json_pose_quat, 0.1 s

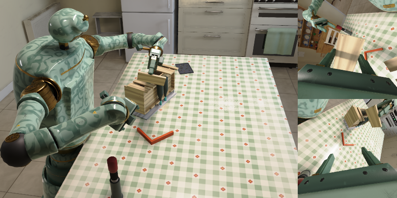R 416 -196 1051, 0 75 -66, 50 57 65, 85. L 431 131 1052, -4 -88 -47, -23 46 -85, 70. Base. Camera 698 -1089 1723, -19 82 -54, 98 20 -4
{"right": {"position": [0.416, -0.196, 1.051], "rotation": [0.105, -0.235, -0.881, -0.398], "gripper": 0.085}, "left": {"position": [0.431, 0.131, 1.052], "rotation": [0.078, 0.089, -0.852, 0.510], "gripper": 0.070}, "base": [0.000, 0.000, 0.000]}

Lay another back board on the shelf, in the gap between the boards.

{"right": {"position": [0.412, -0.248, 1.039], "rotation": [0.075, -0.247, -0.925, -0.280]}, "left": {"position": [0.420, 0.179, 1.040], "rotation": [0.029, 0.031, -0.918, 0.394], "gripper": 0.067}}
